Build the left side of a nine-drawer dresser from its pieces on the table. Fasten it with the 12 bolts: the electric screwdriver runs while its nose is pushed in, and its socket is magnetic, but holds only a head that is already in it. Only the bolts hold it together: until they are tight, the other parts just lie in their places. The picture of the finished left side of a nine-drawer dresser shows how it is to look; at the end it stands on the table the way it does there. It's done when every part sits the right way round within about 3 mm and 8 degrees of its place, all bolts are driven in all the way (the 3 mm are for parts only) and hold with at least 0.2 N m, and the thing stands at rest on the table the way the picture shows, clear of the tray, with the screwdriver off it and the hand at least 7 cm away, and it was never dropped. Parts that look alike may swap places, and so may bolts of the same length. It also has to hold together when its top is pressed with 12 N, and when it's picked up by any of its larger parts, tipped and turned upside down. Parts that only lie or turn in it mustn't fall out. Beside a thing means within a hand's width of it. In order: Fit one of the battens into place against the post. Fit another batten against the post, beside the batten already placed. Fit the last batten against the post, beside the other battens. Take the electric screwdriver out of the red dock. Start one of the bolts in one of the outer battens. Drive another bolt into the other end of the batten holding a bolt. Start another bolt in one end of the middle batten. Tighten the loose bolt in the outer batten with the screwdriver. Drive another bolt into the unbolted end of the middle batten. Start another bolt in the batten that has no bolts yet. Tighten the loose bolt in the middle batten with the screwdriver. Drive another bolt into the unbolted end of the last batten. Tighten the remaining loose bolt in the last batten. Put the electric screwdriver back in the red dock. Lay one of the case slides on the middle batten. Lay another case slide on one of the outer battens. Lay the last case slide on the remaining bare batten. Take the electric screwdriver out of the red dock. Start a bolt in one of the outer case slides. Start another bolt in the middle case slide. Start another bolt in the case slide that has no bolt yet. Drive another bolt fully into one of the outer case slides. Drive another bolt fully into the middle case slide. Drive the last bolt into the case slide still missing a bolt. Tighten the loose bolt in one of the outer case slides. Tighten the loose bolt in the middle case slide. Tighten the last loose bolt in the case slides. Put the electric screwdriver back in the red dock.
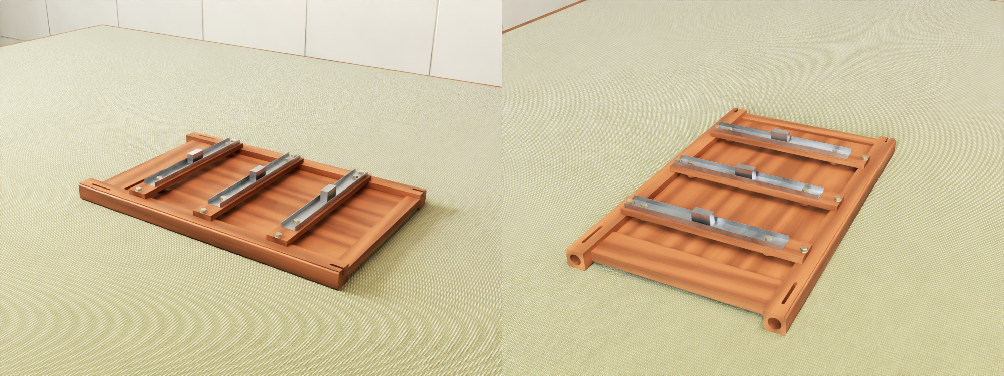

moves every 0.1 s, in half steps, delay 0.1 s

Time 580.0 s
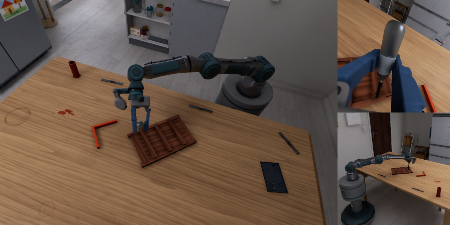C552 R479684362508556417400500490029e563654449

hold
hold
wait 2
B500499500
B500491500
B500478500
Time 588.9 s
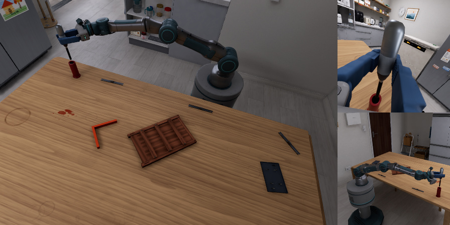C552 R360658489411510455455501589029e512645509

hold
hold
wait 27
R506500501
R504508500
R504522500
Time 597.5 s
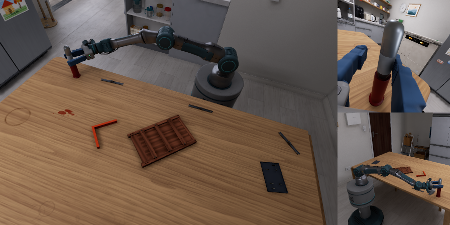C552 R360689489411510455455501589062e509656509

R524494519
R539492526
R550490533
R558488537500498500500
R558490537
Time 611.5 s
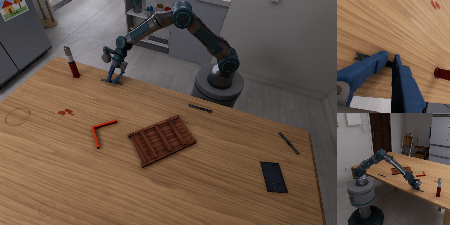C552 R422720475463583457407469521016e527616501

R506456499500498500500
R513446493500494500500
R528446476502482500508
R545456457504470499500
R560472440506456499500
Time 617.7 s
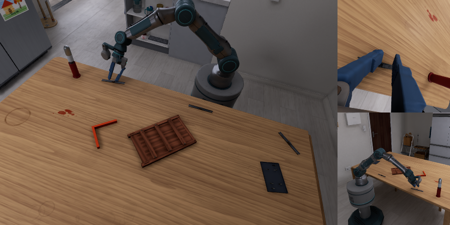C552 R425714474467583454406469512027e530613501

R497518510
R501508506498498500500
hold
R502498502500500500500
hold
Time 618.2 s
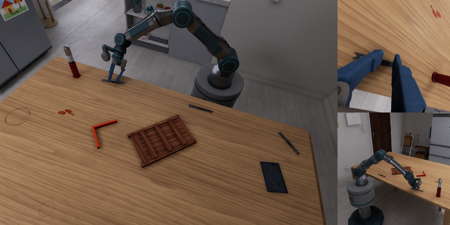C552 R424718476468582453405469511027e527616502

hold
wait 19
R502500502
R502506500
R502508500
R504506500500500502496
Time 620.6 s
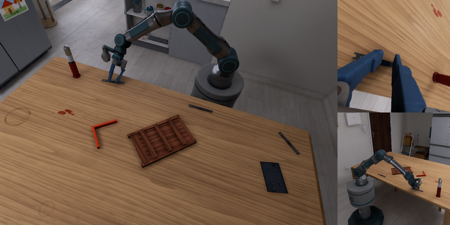C552 R424719476468582453405470511027e527617502

R504502502
R504500502
R502500502
R502502500
hold
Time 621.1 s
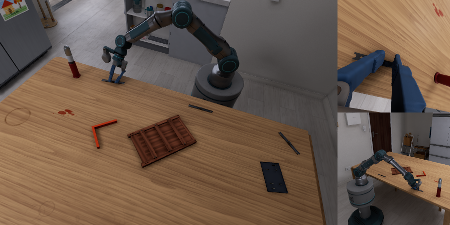C552 R424720476467582454406469511023e527617502

R502500500500500500491
hold
hold
hold
R502496502498500500494
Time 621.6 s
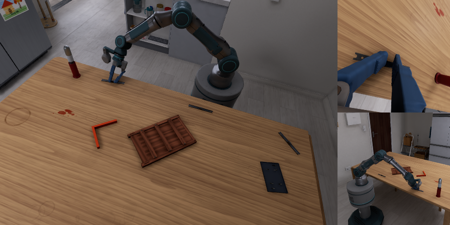C552 R424721476467582454406469511016e527617502

hold
R502498502500500500500
hold
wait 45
R502494500
R502492500
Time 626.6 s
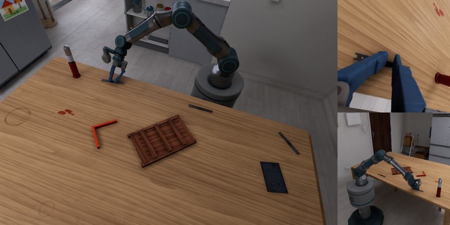C552 R424721476467582453406469511016e527617502

R502484502
R502474502
R504458500500498502500
R508446495500496500500
R520444482502488500500
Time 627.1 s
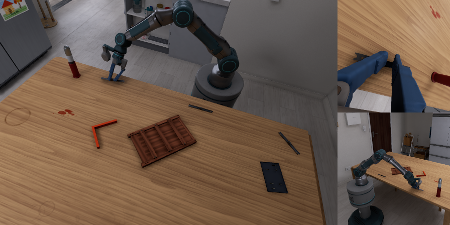C552 R424716476467582453406469511016e528615502

R535452464504476500500
R552468444504462500500
R565482431504452500500
R571494423504448500500
R576500421504446501500
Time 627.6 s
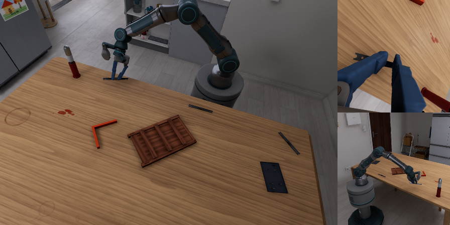C552 R435706464480584449406468485016e533609498

R577502421504444499500
R577500420504446500500
R577496418503446499500
R578494419500446500500
R576494420500446500500
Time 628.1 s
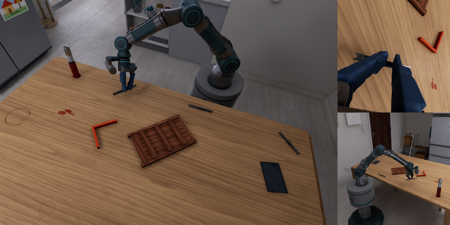C552 R455706442506586449426470440016e536608488

R577496418501446499500
R577496417502446499500
R579496417501448497500
R579498419499448498500
R576500418498448496500
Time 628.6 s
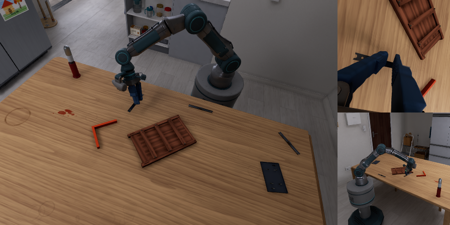C552 R475706419530587460465471411016e538609474

R576498419499448496500
R574498420499448496500
R575496420498450496500
R574496422498450494500
R574496427499452494500
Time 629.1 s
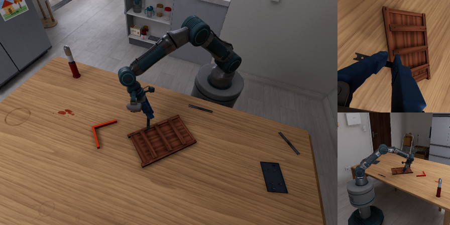C552 R495706397547586479510471405016e540615457

R571502430499454494500
R561510443500464494500
R542522458500474496500
R524526478497486496500
R511524492
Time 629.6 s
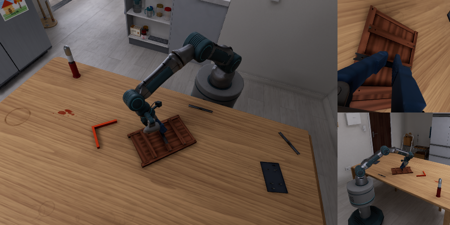C552 R512709380556583499543470415016e543625441

R504514500
R502504501499500502500
hold
hold
R502498501
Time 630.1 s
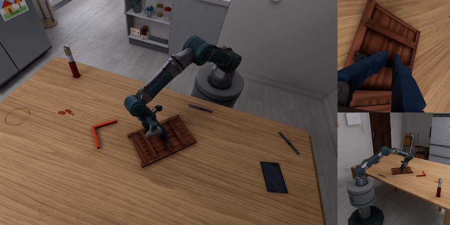C552 R513713379556583499545468417016e543626440

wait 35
R504500502
R506502501502500501500
R505504503
R503504504
R503504504
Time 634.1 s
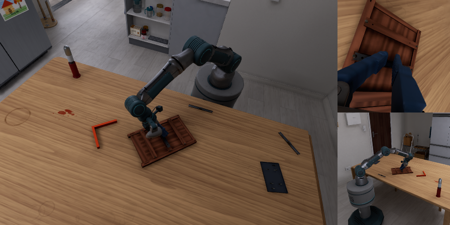C552 R513714379556583500545469416016e543627440

hold
hold
R502498501
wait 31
R503498499
hold
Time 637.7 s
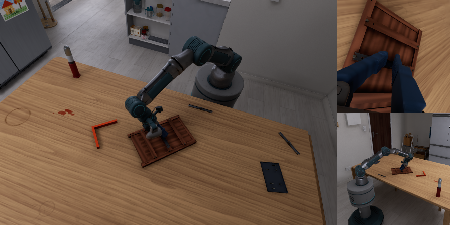C552 R513715379556583500545469416016e543627440

hold
hold
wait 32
R502498501500500500515
R502498501500500500503
R502496501
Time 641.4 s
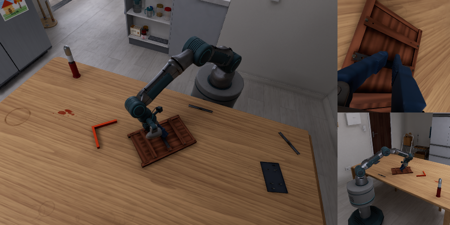C552 R513715379556583500545469416019e543627440

R504498502
R504492502
R504474502
R503472504
hold
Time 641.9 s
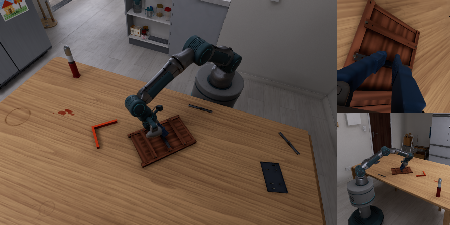C552 R513712379556583500545469416019e543626440

R502496501
hold
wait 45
R502496501500500500508
R503498499500498500500
R503500499500496500500
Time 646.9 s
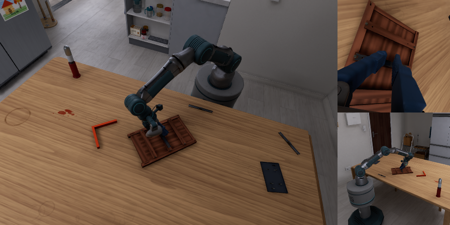C552 R513711379556583500545469416019e543626440

R505502498501496498500
R504500500501496498500
R504498500
hold
hold
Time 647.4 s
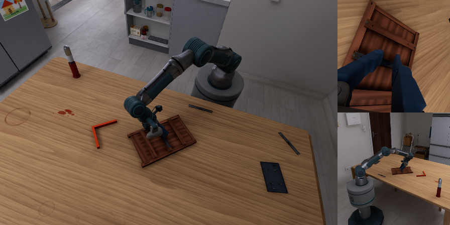C552 R514712379557582502547469418027e543628439

hold
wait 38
R503500502
R503504502
R503508499
R502508501
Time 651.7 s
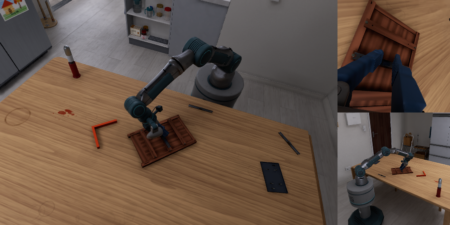C552 R514713379557582502547469418027e543628439

R501506503500502500496
R501502505
R502502504
hold
R502500501
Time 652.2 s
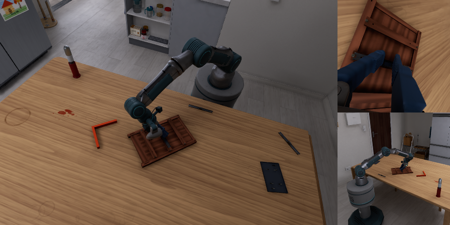C552 R514715379557582501547469417023e543628439

R501500503
R501500503500500500490
hold
hold
hold
R503498499499500502495
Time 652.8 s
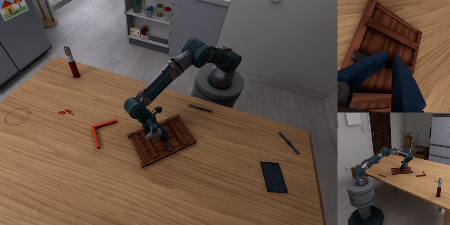C552 R513715379557582501547469417016e542629439

hold
hold
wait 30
R504498500
R505496499
R504492498500502500500
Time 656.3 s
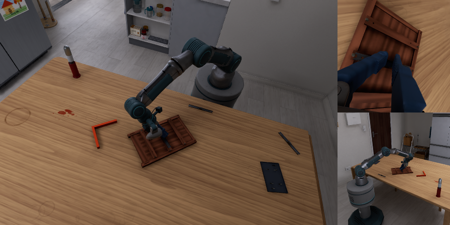C552 R513715379557582501547469417016e543628439

R500488500499504502500
R498488503499504502500
R500490504
R501494503500502500500
hold
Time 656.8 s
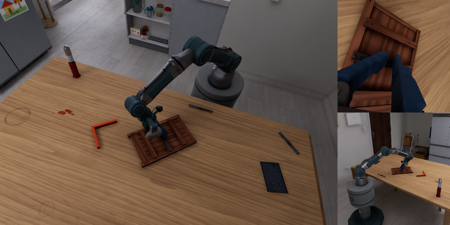C552 R513713379556583499545469416015e543627440

hold
hold
hold
hold
hold
R504496502
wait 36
R502498501498500499500
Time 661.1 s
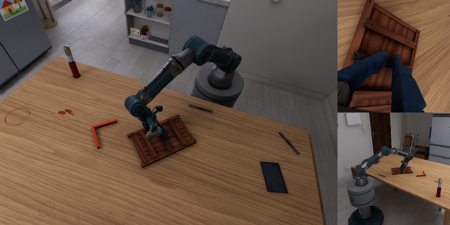C552 R513713379556583499544469416015e543626440

R502500501492498498500
R501502503485498494500
R500502504487500495500
R500504504492500498500
R501502503
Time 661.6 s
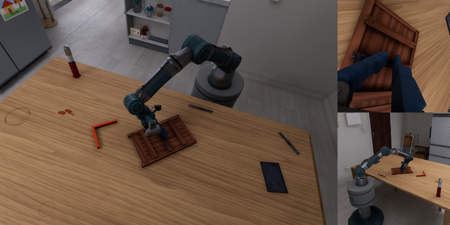C552 R513714379559580492544460419015e542626442

R502502501
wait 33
R504500502
hold
R505498503
hold
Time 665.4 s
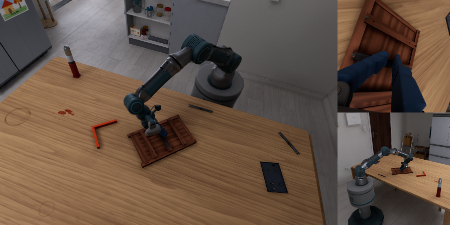C552 R513714379559580492544460420015e542626442

hold
hold
hold
hold
R502498501
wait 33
R503498502500500500515
R503498502500500500504
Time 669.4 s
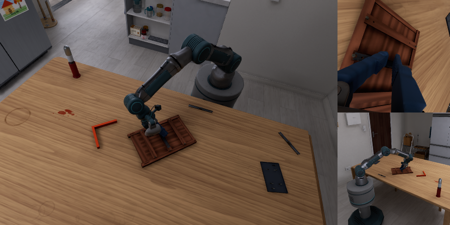C552 R513714379559580492544460420015e542626442

hold
hold
hold
R502496501
R502494501
R502484501
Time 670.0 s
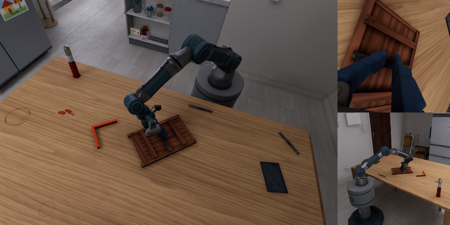C552 R513714379559580492544460420019e542626442

R503472499
R504474500
hold
R502496501
hold
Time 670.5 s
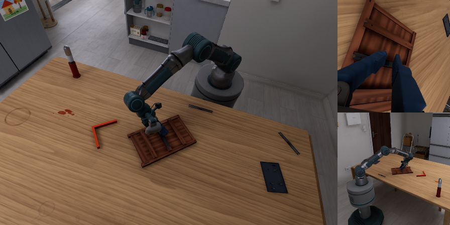C552 R513710379559580492544460420019e542624443

hold
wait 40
R503492502500498500500
R508486502500496500508
R525480500499490502500
R546480501498480503500
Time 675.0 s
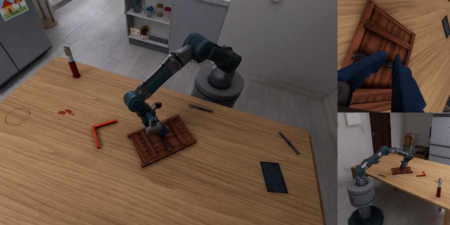C552 R514709379559580493546460421019e543624443

R571484503499466506500
R589488504499456509500
R602492503498450509500
R605492502497448509500
R606494503498446507500
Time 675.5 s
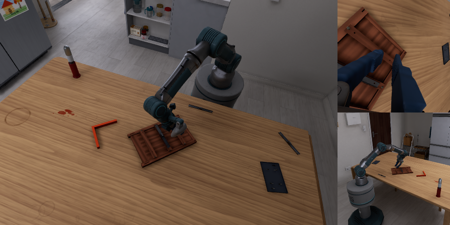C552 R536706379553584513574462444027e556615439

R606496503497446507500
R605498502499448505500
R604496503498448505500
R604494502498446507500
R607494501499446506500
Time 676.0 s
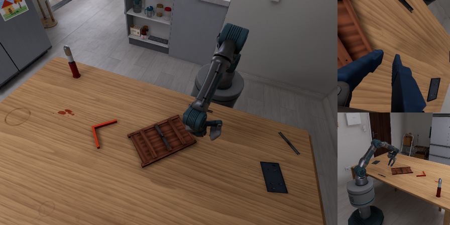C552 R564706380535588533594467488027e575606435

R607496501498448504500
R604498502498448502500
R602498504500448504500
R603500505499446504500
R603500505499446502500
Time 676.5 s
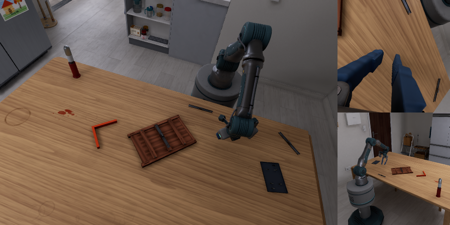C552 R592706380510589544589472536027e596601434

R601496504501448503500
R599496503501448503500
R601498502500448503500
R602498504500446503500
R603496505503446503500
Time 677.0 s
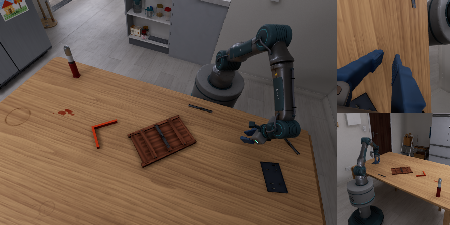C552 R620706381484589543561474575027e616601434

R606494505502448503500
R607496503502448503500
R604496504502446504500
R601496504504446505500
R600498505503446505500
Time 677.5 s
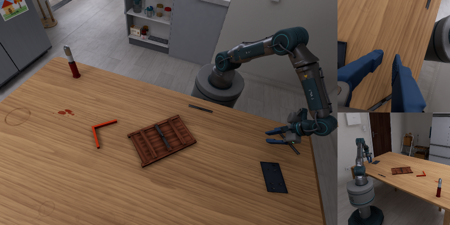C552 R649705381461587531517474595027e636604436

R600502505503446506500
R596502503504448506500
R592504503504450504500
R577514503501458504500
R557526503501470504500
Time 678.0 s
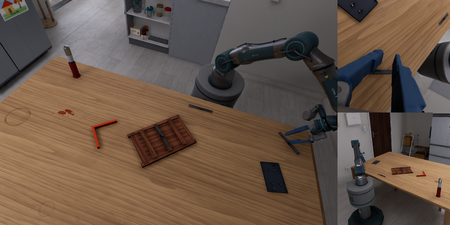C552 R675707382445583511472470591027e654610440

R534538501501482503500
R515542500500492500500
R504534502
R501522503
R498508504
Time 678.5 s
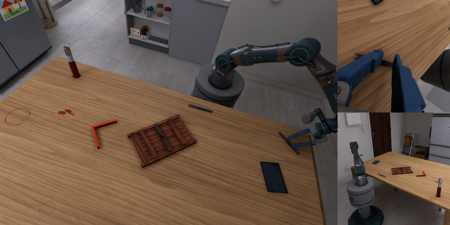C552 R682717381443582505462469587027e662617440

R498500504
hold
hold
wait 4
R499498502500498500500
hold
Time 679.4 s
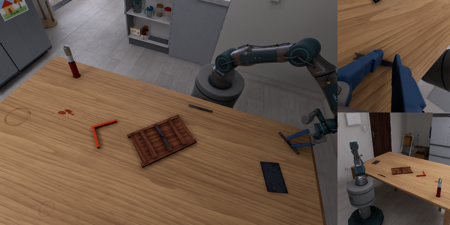C552 R682717382443582505462469587027e663617440

hold
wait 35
R498504504
R498510504499502497500
R499510502
R498506499500500500496
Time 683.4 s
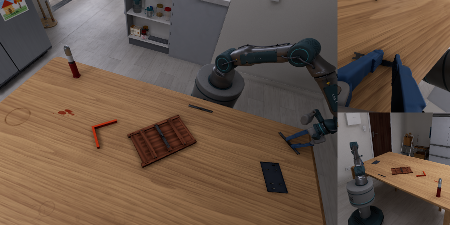C552 R682719382444583504462469587027e663617439

R500504500
R500502500
R499502502
R499500502
hold
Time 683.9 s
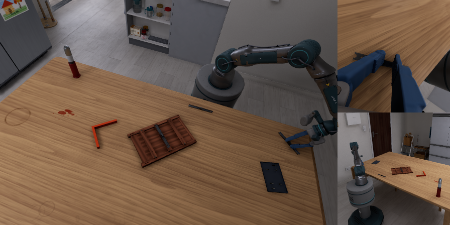C552 R682721381443582504462469587022e663619439

R499500502500500500491
hold
R499498502500500500495
hold
hold
hold
